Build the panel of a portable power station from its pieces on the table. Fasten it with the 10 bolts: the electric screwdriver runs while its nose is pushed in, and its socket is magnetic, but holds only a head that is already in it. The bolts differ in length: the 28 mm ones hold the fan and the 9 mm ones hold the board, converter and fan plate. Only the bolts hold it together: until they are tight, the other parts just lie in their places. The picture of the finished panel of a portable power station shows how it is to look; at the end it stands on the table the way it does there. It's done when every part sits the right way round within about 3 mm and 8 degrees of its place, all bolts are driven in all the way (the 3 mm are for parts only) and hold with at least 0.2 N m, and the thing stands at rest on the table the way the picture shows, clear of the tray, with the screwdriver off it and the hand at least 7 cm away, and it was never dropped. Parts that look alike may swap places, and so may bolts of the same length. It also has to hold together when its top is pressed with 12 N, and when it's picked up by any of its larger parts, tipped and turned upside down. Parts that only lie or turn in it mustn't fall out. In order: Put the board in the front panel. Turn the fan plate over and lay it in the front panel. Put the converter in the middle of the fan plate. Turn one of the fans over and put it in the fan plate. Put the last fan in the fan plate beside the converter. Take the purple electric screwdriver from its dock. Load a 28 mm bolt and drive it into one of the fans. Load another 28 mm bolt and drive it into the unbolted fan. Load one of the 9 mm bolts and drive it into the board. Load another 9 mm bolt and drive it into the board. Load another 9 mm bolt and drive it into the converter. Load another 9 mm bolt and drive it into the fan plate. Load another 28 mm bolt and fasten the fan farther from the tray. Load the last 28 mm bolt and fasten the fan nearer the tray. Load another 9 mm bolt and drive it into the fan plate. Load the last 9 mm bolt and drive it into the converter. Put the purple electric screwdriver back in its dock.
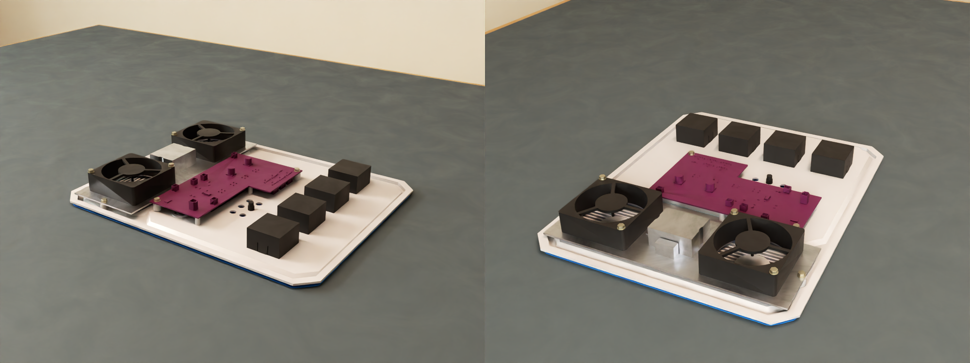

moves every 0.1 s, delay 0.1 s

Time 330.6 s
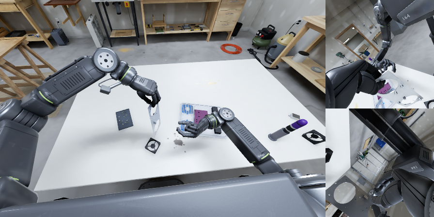C554 R515615308405502530470493405020t512523605i520555605m506555605r492534555l482533550e595612250 L487589318520598495405521524000t514460601i519456604m505456603r492464547l482465543e397571289 E494554

hold
hold
hold
hold
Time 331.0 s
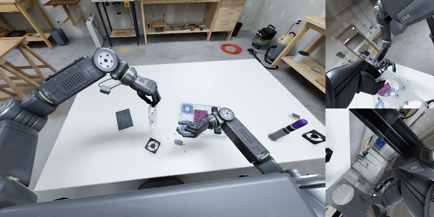C554 R515615308405502530470493405020t512523605i520555605m506555605r492534555l482533550e595612250 L487589318520598495405521524000t514460601i519456604m505456603r492464547l482465543e397571289 E494554

hold
hold
hold
hold
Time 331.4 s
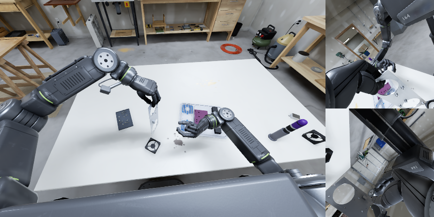C554 R515615308405502530470493405020t512523605i520555605m506555605r492534555l482533550e595612250 L487589318520598495405521524000t514460601i519456604m505456603r492464547l482465543e397571289 E494554

hold
hold
hold
hold
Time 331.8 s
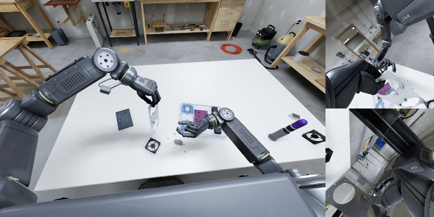C554 R515615308405502530470493405020t512523605i520555605m506555605r492534555l482533550e595612250 L487589318520598495405521524000t514460601i519456604m505456603r492464547l482465543e397571289 E494554

hold
hold
hold
hold
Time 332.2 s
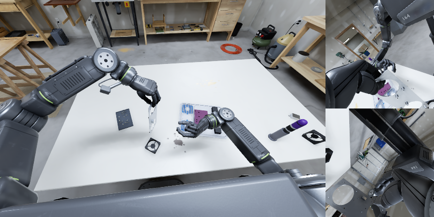C554 R515615308405502530470493405020t512523605i520555605m506555605r492534555l482533550e595612250 L487589318520598495405521524000t514460601i519456604m505456603r492464547l482465543e397571289 E494554

hold
hold
hold
hold
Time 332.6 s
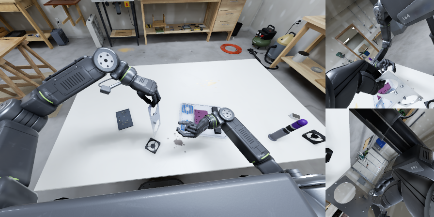C554 R515615308405502530470493405020t512523605i520555605m506555605r492534555l482533550e595612250 L487589318520598495405521524000t514460601i519456604m505456603r492464547l482465543e397571289 E494554

hold
hold
hold
hold
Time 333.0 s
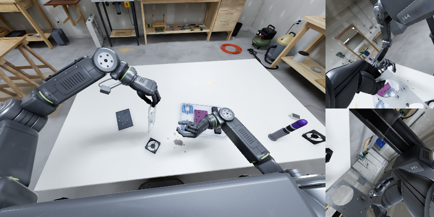C554 R515615308405502530470493405020t512523605i520555605m506555605r492534555l482533550e595612250 L487589318520598495405521524000t514460601i519456604m505456603r492464547l482465543e397571289 E494554

hold
hold
hold
hold
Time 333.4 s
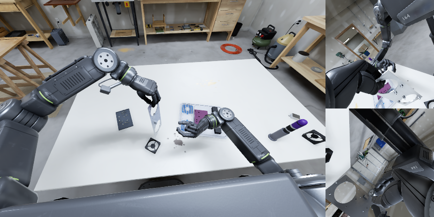C554 R515615308405502530470493405020t512523605i520555605m506555605r492534555l482533550e595612250 L487589318520598495405521524000t514460601i519456604m505456603r492464547l482465543e397571289 E494554

hold
hold
hold
hold
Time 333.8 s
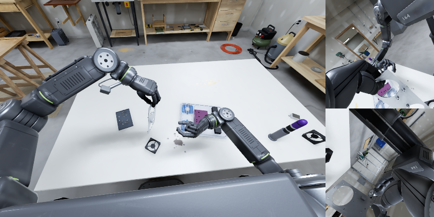C554 R515615308405502530470493405020t512523605i520555605m506555605r492534555l482533550e595612250 L487589318520598495405521524000t514460601i519456604m505456603r492464547l482465543e397571289 E494554

R499499498 L500498498
R497496497501500500500e504496503 L499496496
R494493494501499500500 L499492493
R490490492502499500500e508493505 L498488489
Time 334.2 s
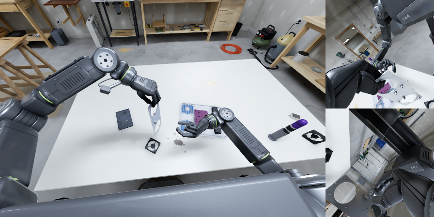C554 R515615307405502530470494405020t512523605i520555605m506555605r492534555l482533550e595612250 L487589318520598495405521524000t514460601i519456604m505456603r492464547l482465543e397570289 E494554

R488488490502498500500 L497485487
R486486489502498500500 L496483485e493489497
R485485489502498500500 L495482485e491483497
R485485488502498500500 L495482485e490480496
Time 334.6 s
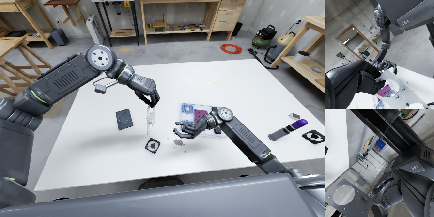C554 R511611305404501529471496404020t512523605i520555605m506555605r492534555l482533550e597611252 L486584314520598495405520524000t514460601i519456604m505456603r492464547l482465543e396569288 E494554

R485485488503498500500 L495483485
R485484488503498500500 L496486488
R486485489502498500500 L497489490
R488488490502498500500 L498492493
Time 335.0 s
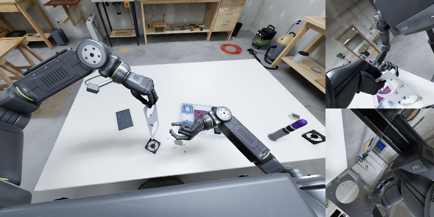C554 R506607301404501527473498404020t512523605i520555605m506555605r492534555l482533550e596611252 L485580311520598495405520524000t514460601i519456604m505456603r492464547l482465543e393564287 E494554

R491491492 L499493494
R493493494
R495494495501499500500
R496496497
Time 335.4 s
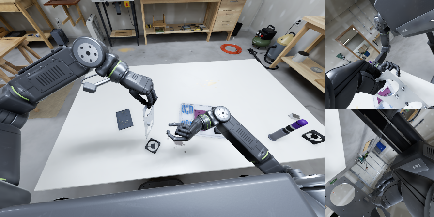C554 R504604299403501525475499403020t512523605i520555605m506555605r492534555l482533550e596611253 L484578309520598495405521524000t514460601i519456604m505456603r492464547l482465543e392563286 E494554

hold
hold
hold
hold
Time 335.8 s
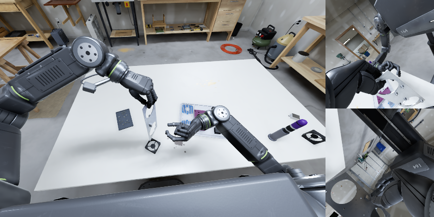C554 R503604299403501525475500403020t512523605i520555605m506555605r492534555l482533550e595611254 L484578309520598495405521524000t514460601i519456604m505456603r492464547l482465543e392563286 E494554

hold
hold
hold
hold
